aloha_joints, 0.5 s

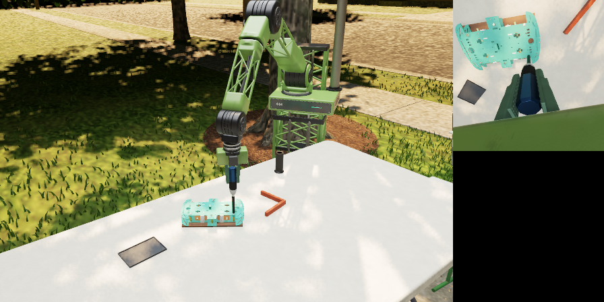R joints 2 56 85 1 40 -30, 978 -39 948, -1 0 -100, -46 89 1, 28. Torso joints 786. Base. Camera 2141 420 1641, -84 -35 -41, -37 93 -2
[0.043, 0.973, 1.485, 0.011, 0.702, -0.527, 0.27, 0.786, 0.000, 0.000, 0.000]

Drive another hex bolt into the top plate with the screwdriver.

[0.040, 0.977, 1.479, 0.010, 0.700, -0.523, 0.14, 0.786, 0.000, 0.000, 0.000]
